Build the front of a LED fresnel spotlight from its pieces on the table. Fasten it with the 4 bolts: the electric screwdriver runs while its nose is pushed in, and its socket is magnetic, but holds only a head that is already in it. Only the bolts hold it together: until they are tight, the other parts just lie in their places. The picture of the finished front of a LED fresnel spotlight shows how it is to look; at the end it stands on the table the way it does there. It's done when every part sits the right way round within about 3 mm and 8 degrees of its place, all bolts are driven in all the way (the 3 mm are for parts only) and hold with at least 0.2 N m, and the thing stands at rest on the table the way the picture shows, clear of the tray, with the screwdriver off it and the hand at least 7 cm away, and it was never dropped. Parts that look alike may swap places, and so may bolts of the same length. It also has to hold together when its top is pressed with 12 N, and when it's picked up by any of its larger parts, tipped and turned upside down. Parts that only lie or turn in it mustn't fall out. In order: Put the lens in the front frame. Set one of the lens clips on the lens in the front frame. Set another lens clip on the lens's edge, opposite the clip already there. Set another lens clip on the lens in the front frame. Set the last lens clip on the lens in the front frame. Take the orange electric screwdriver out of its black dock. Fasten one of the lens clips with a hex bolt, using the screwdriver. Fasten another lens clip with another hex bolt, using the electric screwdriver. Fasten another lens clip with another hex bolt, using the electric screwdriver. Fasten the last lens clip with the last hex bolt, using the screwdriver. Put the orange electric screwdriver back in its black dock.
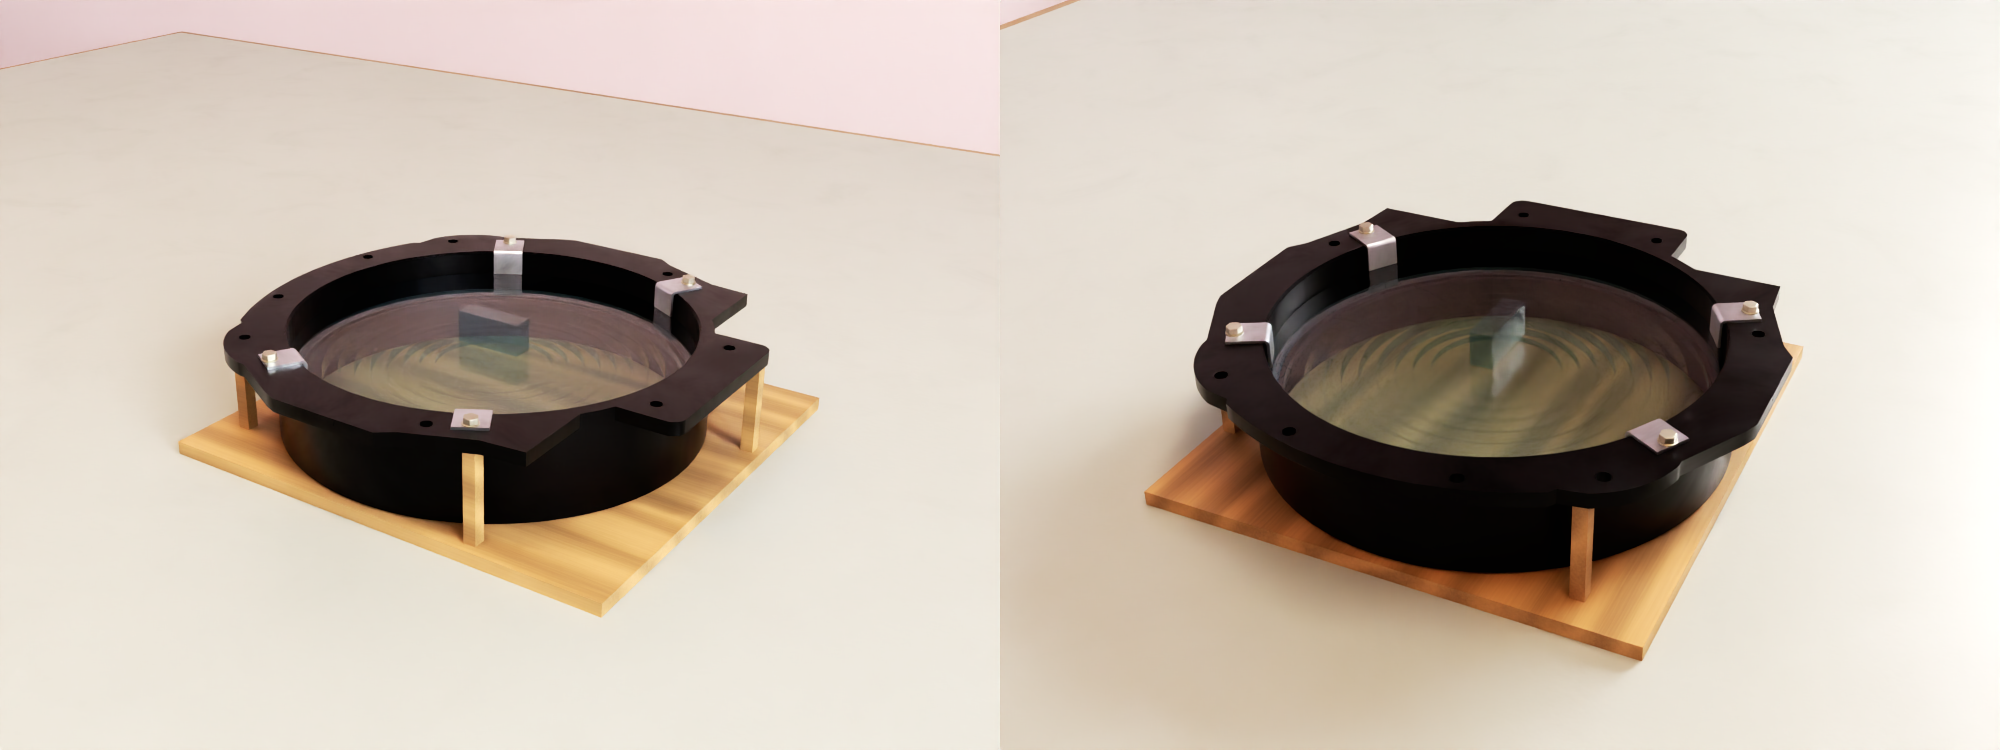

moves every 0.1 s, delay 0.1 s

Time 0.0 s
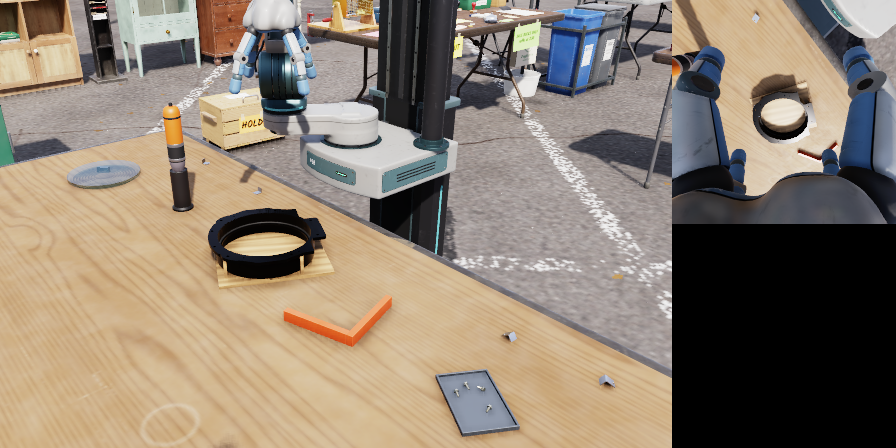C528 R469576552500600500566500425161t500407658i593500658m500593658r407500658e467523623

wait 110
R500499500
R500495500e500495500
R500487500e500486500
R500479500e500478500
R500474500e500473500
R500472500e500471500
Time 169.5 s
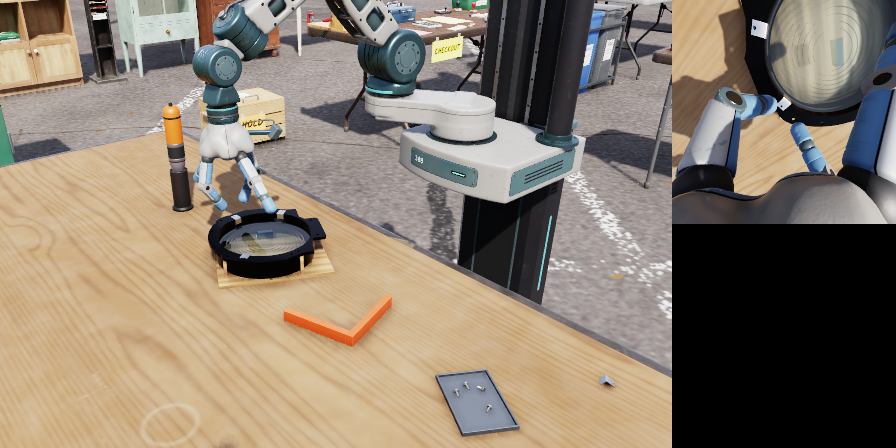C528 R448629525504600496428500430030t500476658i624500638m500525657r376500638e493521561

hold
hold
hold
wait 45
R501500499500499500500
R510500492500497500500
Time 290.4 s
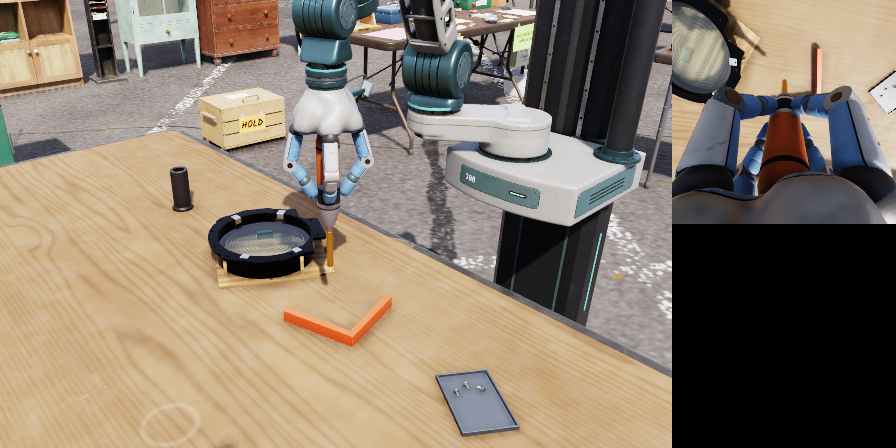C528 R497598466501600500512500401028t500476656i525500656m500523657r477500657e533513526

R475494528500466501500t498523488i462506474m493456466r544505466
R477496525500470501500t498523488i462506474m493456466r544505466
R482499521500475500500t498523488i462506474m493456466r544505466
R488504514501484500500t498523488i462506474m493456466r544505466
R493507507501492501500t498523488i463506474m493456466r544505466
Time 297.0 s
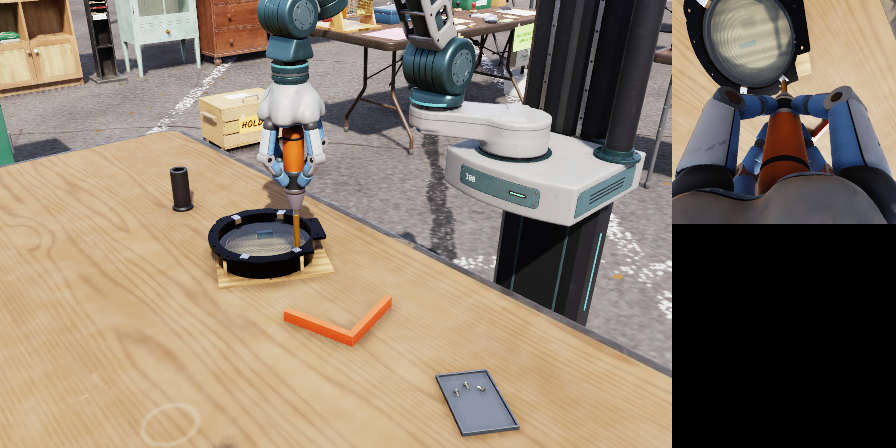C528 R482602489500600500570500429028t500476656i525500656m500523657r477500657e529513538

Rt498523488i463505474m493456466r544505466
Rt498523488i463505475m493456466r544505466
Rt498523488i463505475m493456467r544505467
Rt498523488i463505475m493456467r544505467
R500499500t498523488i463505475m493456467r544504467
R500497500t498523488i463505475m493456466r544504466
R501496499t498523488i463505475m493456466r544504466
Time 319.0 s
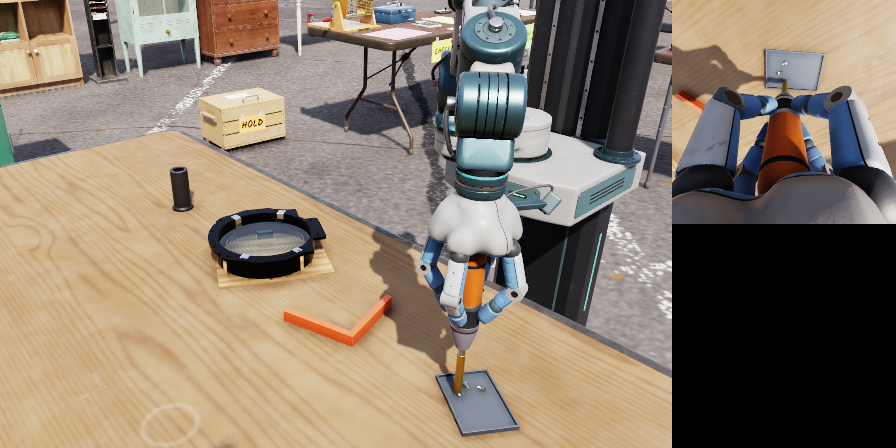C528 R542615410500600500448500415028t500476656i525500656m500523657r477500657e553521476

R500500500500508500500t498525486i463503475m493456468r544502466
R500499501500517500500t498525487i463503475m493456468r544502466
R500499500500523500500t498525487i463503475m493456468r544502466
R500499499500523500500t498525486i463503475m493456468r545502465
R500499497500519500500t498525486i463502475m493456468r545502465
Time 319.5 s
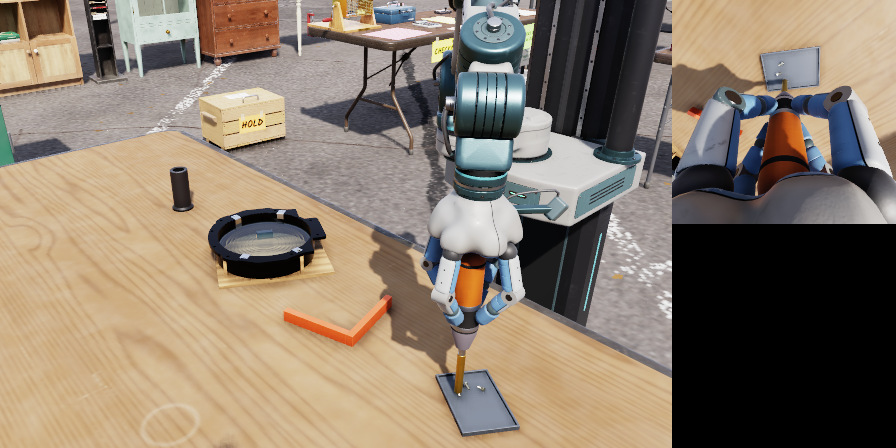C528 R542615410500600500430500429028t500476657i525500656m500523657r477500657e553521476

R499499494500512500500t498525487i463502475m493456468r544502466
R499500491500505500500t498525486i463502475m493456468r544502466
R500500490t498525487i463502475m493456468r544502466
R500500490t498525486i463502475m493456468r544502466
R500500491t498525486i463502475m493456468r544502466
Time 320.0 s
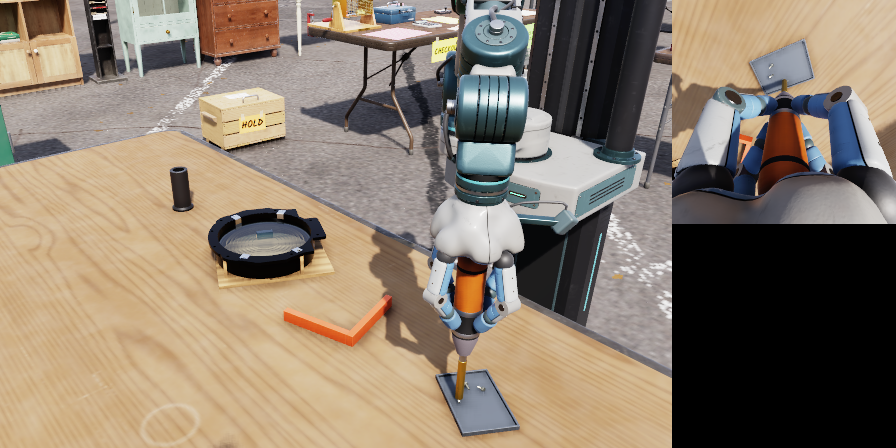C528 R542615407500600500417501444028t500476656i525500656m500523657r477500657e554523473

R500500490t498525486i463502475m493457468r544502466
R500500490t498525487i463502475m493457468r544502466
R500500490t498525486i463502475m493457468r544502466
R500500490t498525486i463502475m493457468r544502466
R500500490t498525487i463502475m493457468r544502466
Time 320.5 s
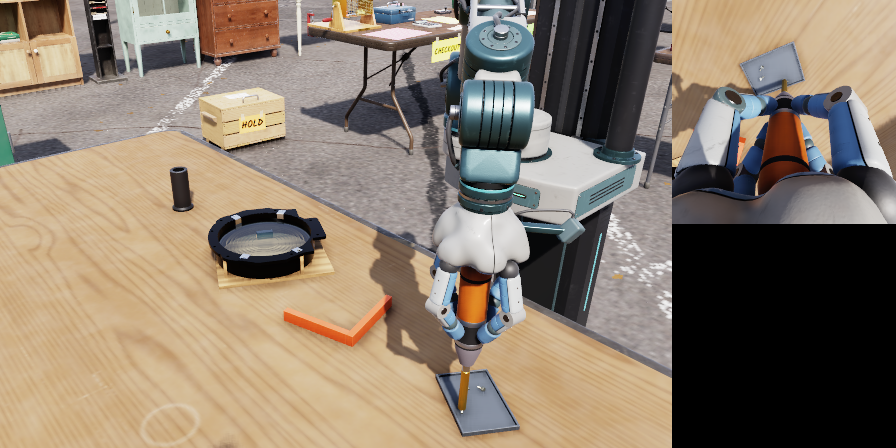C528 R542615402500600501417501444028t500476656i525500656m500523657r477500657e554526469

R500500490t498525486i463502475m493457468r544502466
R500500491499501500500t498525486i463502475m493457468r544502466
R500499492499503500500t498525486i463502475m493457468r544502466
R500499494500505500500t498525486i463502475m493457468r544502466
R500500496500508500500t498525486i463502475m493457468r544502465
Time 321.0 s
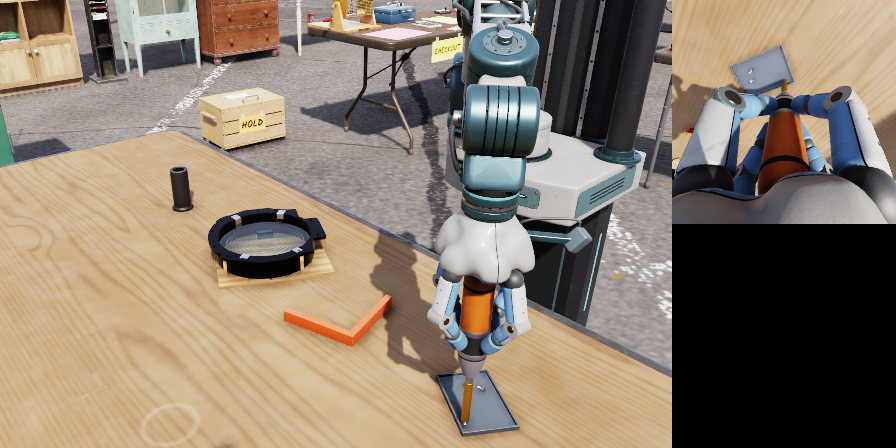C528 R542615397501600500416501445028t500476656i525500656m500523657r477500657e555529465

R500500498499510500500t498525487i463502475m493457468r544502466
R500499500499509500500t498525486i463502475m493457468r544502466
R500499500500506500500t498525486i463502475m493457468r544502466
R500498500500503500500t498525486i463502475m493457468r544502465
R500496500t498525486i463502475m493457468r544502465
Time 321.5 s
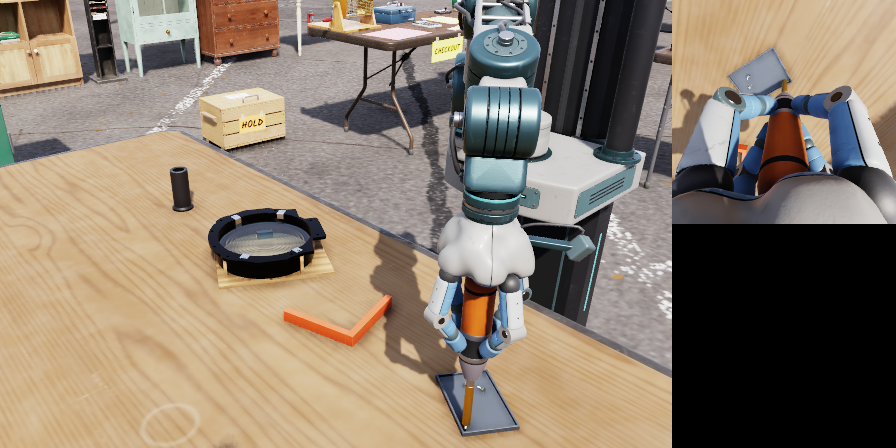C528 R542615396501600500409501458028t500476656i525500656m500523657r477500657e555530464

R498493501t498525486i463502475m493457468r544502465
R496491502t498525486i463502475m493457468r544502465
R494491503t498525486i463502475m493457468r544502465
R493492503t498525486i463502475m493457468r544502466
R494494503t498525486i463502475m493457468r544502466
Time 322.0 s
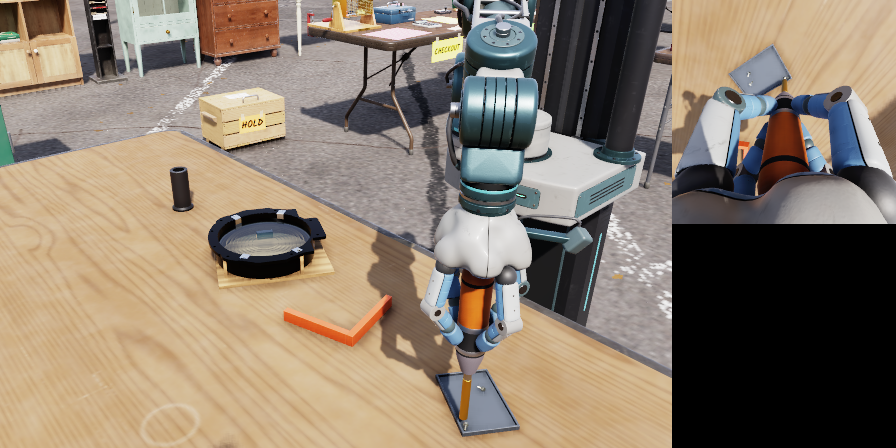C528 R541613396501600500409501459028t500476656i525500656m500523657r477500657e555529465

R496495502t498525486i463502475m493457468r545502465
Rt498525486i463502475m493457468r545502465
Rt498525486i463502475m493457468r544502466
Rt498525486i462502475m493457468r544502466
Rt498525486i463502475m493457468r544502466
Rt498525486i463502475m493457468r545502465
Rt498525486i463502475m493457468r545502465
Rt498525486i462502475m493457468r544502466
Rt498525486i462502475m493457468r544502466
Rt498525486i463502475m493457468r544502466
Rt498525486i463502475m493457468r545502465
Rt498525486i463502475m493457468r545502465
Rt498525486i462502475m493457468r544502466
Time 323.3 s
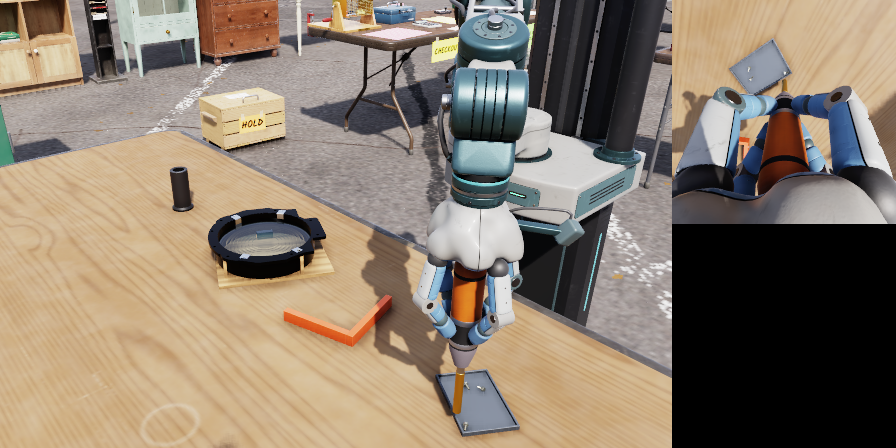C528 R539611397501600500409501459028t500476656i525500656m500523657r477500657e554528465

Rt498525486i462502475m493457468r544502466
Rt498525486i462502475m493457468r544502466
Rt498525486i463502475m493457468r545502465
Rt498525486i463502475m493457468r545502465
Rt498525486i462502475m493457468r544502466
Rt498525486i462502475m493457468r544502466
Rt498525486i462502475m493457468r544502466
Rt498525486i462502475m493457468r545502465
Rt498525486i462502475m493457468r545502465
Rt498525486i462502475m493457468r544502466
Rt498525486i462502475m493457468r544502466
Rt498525486i462502475m493457468r544502466
Rt498525486i462502474m493457468r545502465
Rt498525486i462502474m493457468r545502465
Rt498525486i462502475m493457468r544502466
Rt498525486i462502475m493457468r544502466
Rt498525486i462502475m493457468r544502466
Rt498525486i462502474m493457468r545502465
Rt498525486i462502474m493457468r545502465
Rt498525486i462502475m493457469r544502466
Rt498525486i462502475m493457469r544502466
Rt498525486i462502475m493457469r544502466
Rt498525486i462502474m493457468r545502465
Rt498525486i462502474m493457468r545502465
Rt498525486i462502475m493457469r544502466
Rt498525486i462502475m493457469r544502466
Rt498525486i462502475m493457469r544502466
Rt498525486i462502474m493457468r545502465
Rt498525486i462502474m493457468r545502465
Rt498525486i462502475m493457469r544502466
R501499503498500501500t498525486i462502475m493457469r544502466
R504499513492501502500t498525486i462502475m493457469r544502466
R508500525485501504500t498525486i462502475m493457469r545502465
R510501534480501505500t498525486i462502475m493457469r545502465e500463560
R512505537477501505500t498525486i462502475m493457469r545502465
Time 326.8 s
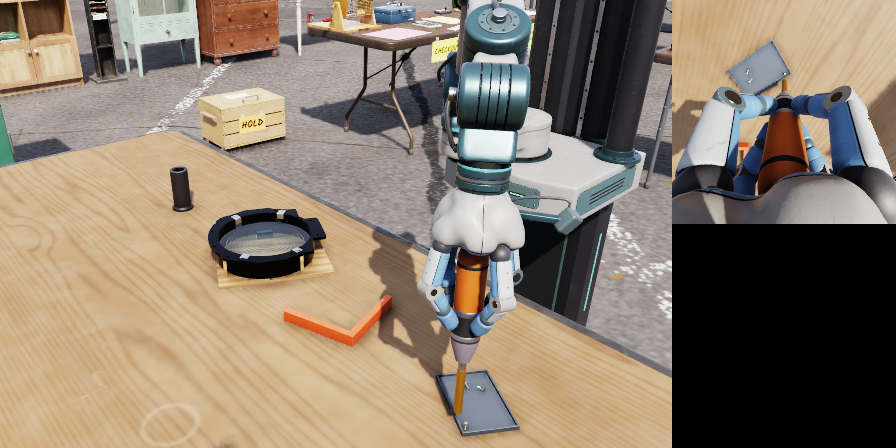C528 R541612403496599484409490461028t500476656i525500656m500523657r477500657e555520475

R512509538476501505500t498525486i462502475m493457469r544502466
R513513536477501504500t498525486i462502475m493457469r544502466
R512515534478501504500t498525486i462502475m493457469r545502465
R509518531478500505500t498525486i462502475m493457469r545501465
R507520526479500505500t498525486i462502475m493457469r544501466e509508499
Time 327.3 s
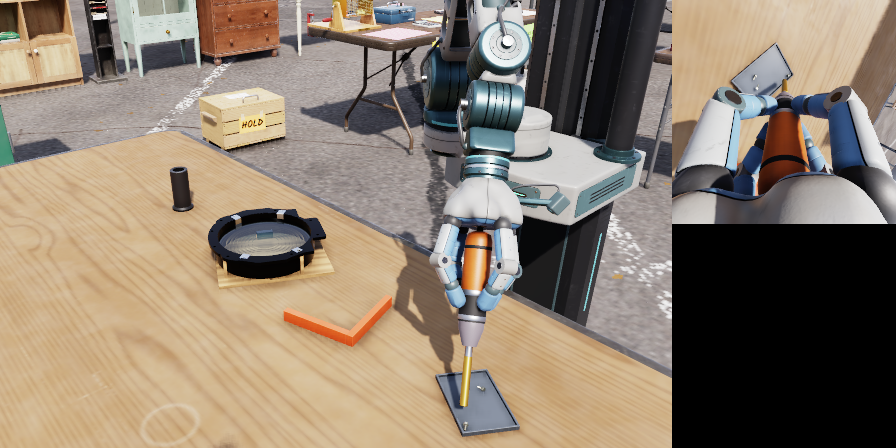C528 R547619421487582444410467472028t500476656i525500656m500523657r477500657e556509501

R505521522481501504500t498525486i462502475m493457469r544501466e516519485
R503521520483501504500t498525486i462502475m493457469r544501466e527530476
R504518515485499504500t498525486i462502475m493457469r544501466e534540478
R505513510489499503500t498525486i462502475m493457469r544501466e529538491
R504507507493499502500t498525486i462502475m493457469r544501466
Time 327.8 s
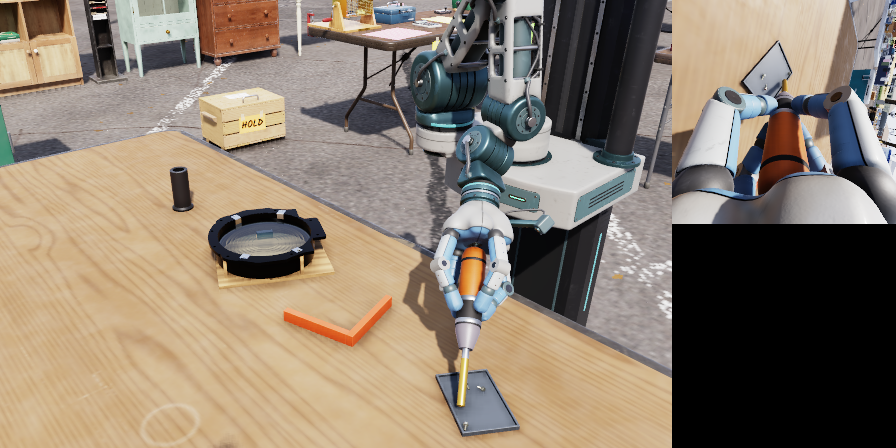C528 R549629431482559421413453485028t500476656i525500656m500523657r477500657e567521494

R502503503496500501500t498525486i463502475m493457469r544501466
Rt498525486i463502475m493457469r544501466
Rt498525486i463502475m493457469r544501466
Rt498526486i462502475m493457469r544501466
Rt498526486i462502475m493457469r544501466
Rt498525486i463502475m493457469r544501466
Rt498525486i463502475m493457469r544501466
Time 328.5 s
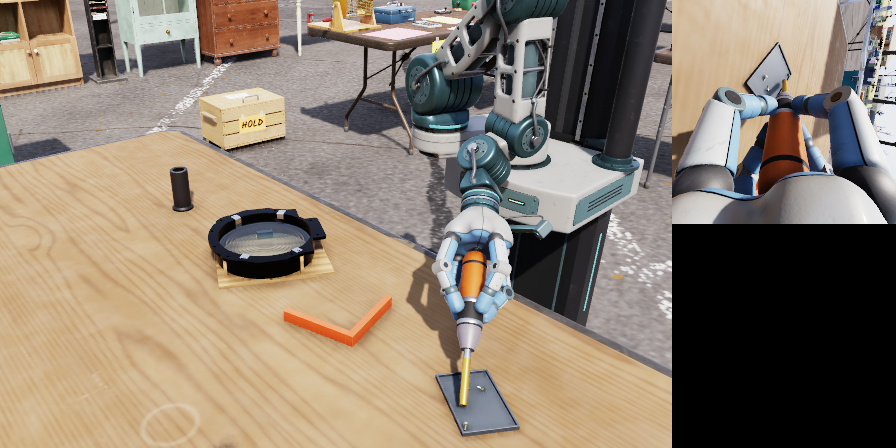C528 R549630432482554418413452487028t500476656i525500656m500523657r477500657e573529494

Rt498526486i463502475m493457469r544501466
Rt498526486i463501475m493457469r544501466
Rt498526486i462501475m493457469r544501466
Rt498526486i462501475m493457469r544501466
Rt498526486i463501475m493457469r544501466
Rt498526486i463501475m493457469r544501466
Rt498526486i463501475m493457469r544501466
Rt498526486i462501475m493457469r544501466
Rt498526486i462501475m493457469r544501466
Rt498526486i463501475m493457469r544501466
Rt498526486i463501475m493457469r544501466
Rt498526486i463501475m493457469r544501466
Rt498526486i463501475m493457469r544501466
Rt498526486i463501475m493457469r544501466
Rt498526486i463501475m493457469r544501466
Rt498526486i463501475m493458469r544501466
Rt498526486i463501475m493458469r544501466
Rt498526486i463501475m493458469r544501466
Rt498526486i463501475m493458469r544501466
Rt498526486i463501475m493458469r544501466
Rt498526486i463501475m493458469r544501466
Rt498526486i463501475m493458470r544501466
Rt498526486i463501475m493458470r544501466
Rt498526486i463501475m493458470r544501466
Rt498526486i463501475m493458470r544501466
Rt498526486i463501475m493458470r544501466
Rt498526486i463501475m493458470r544501466
Rt498526486i463501475m493458470r544501466
R501499500500501498500t498526486i463501475m493458470r544501466
R501499498499504494500t498526486i463501475m493458470r544501466e494498507
R501500495498506490500t498526486i463501475m493458470r544501466e490499511
R501500495497508488500t498526486i463501475m493458470r544501466e489499513
R501498494497508488500t498526486i463501475m493458470r544501466e491499512
R500499495497508488500t498526486i463501475m493458470r544501466e492500510
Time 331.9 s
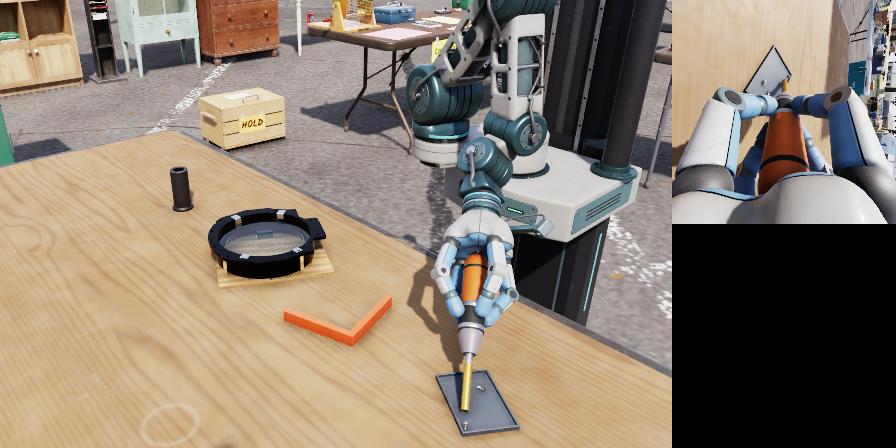C528 R550631430482555418407463496028t500476656i525500656m500523657r477500657e569528498

R500501494497507489500t498526486i463501475m493458470r544501466
R500500496498506491500t498526486i463501475m493458470r544501466
R501501497499505493500t498526486i463501475m493458470r544501466
R500500497499503495500t498526486i463501475m493458470r544501466
R499500500499501497500t498526486i463501475m493458470r544501466
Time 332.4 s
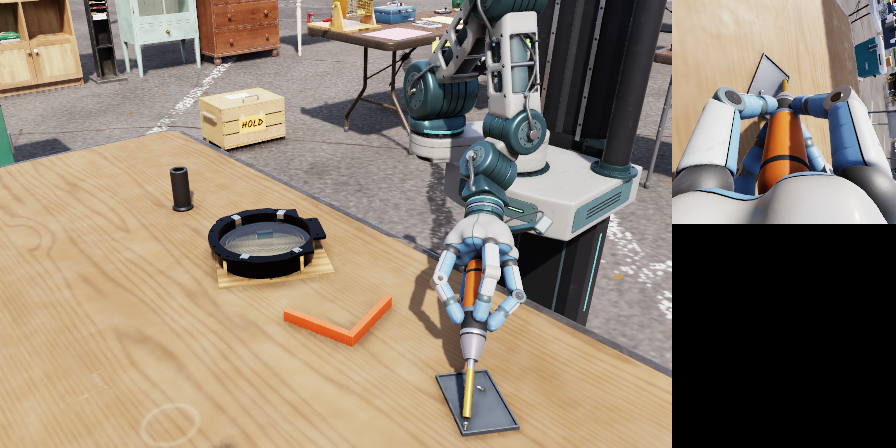C528 R550631427481555419402481510028t500476656i525500656m500523657r477500657e567529500

Rt498526486i463501475m493458470r544501466
Rt498526486i463501475m493458470r544501466
Rt498526486i463501475m493458470r544501466
Rt498526486i463501475m493458470r544501466
Rt498526486i463501475m493458470r544501466
Rt498526486i463501475m493458470r544501466
R500499499t498526486i463501475m493458470r544501466
R500499498t498526486i463501475m493458470r544501466e498501503
R500500497t498526486i463501475m493458470r544501466
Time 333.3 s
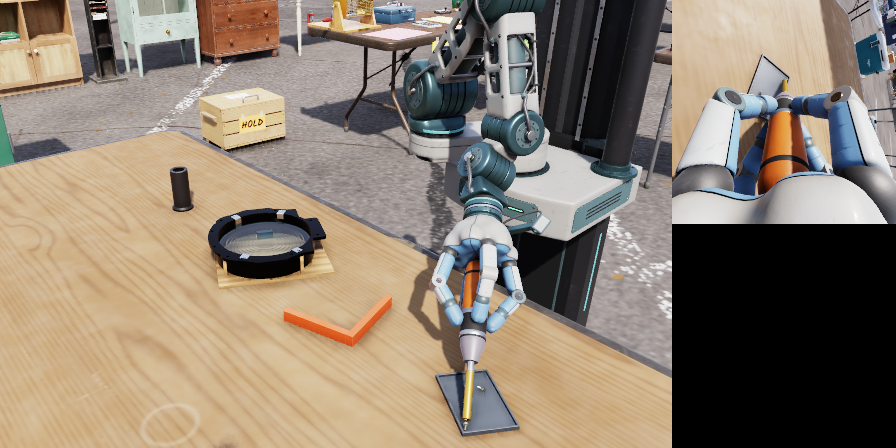C528 R550632427482555418402484511028t500476656i525500656m500523657r477500657e566529500

R499500497t498526486i463501475m493458470r544501466e497502504
R499499498t498526485i463501475m493458469r545501465
R499500499t498526486i463501475m493458470r544501466
Rt498526486i463501475m493458470r544501466
R499500499t498526486i463501475m493458470r544501466
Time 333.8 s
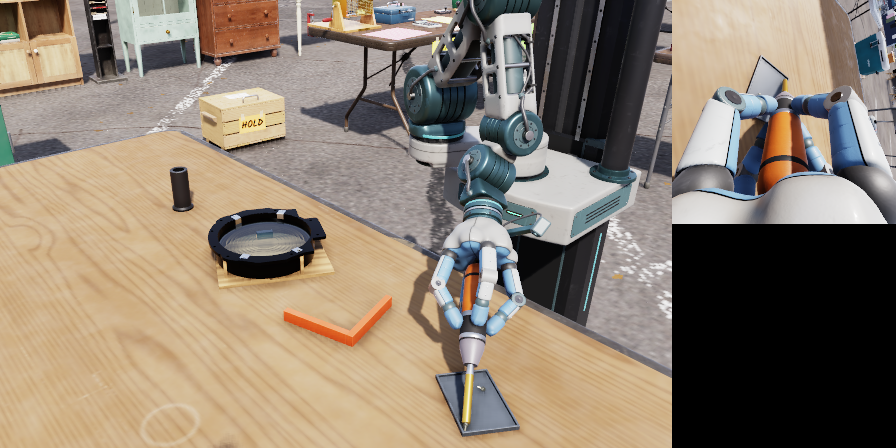C528 R550632425482555418402484511028t500476656i525500656m500523657r477500657e565530500

R498501500t498526486i463501475m493458470r545501465
R498502500t498526486i463501475m493458470r545501465
Rt498526486i463501475m493458470r545501465
R500501499t498526485i463501475m493458469r545501465
R500500498t498526485i463501475m493458469r544501465
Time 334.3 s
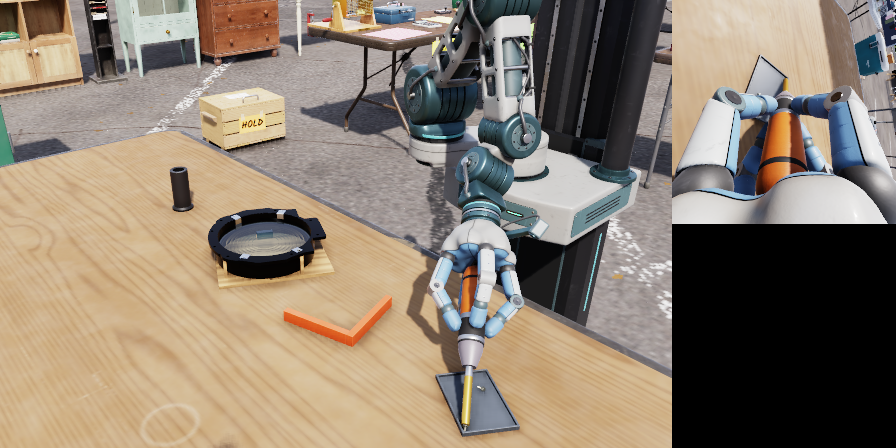C528 R549633425482554418402484511028t500476656i525500656m500523657r477500657e565531500

R499500497t498526485i463501475m493458469
Rt498526486i463501475m493458470r544501466
Rt498526486i463501475m493458470r544501466
Rt498526486m493458470r544501466
Rt498526486m493458470r544501466
Rt498526486m493458470r544501466
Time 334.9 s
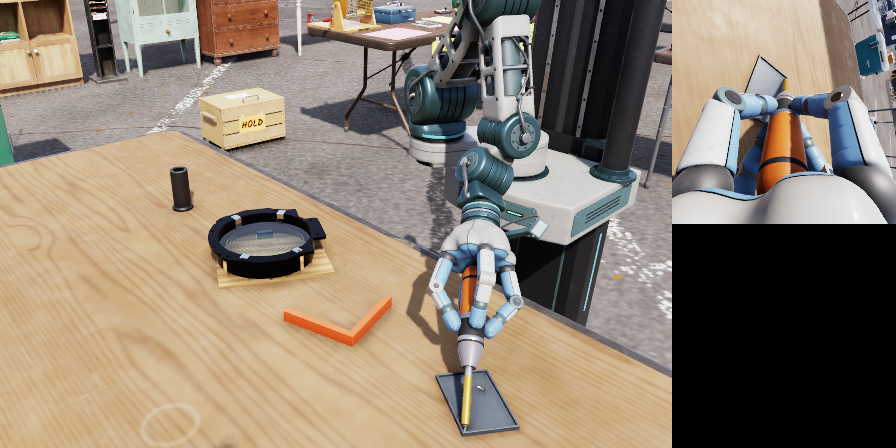C528 R549632425482554418402484510028t500476656i525500656m500523657r477500657e564531500

R500500499t498526486m493458470r544501466
R500498498t498526486m493458470r544501466
R500497498t498526485i463501475m493458469
R500498500t498526485i463501475m493458469r544501466e498500507
R500499502500500501500t498526486m493458470r544501467
R500498503502494509500t498526486m493458470r544501466e500501506
R501498503504489517500t498526485i463501475m493458469e500500505
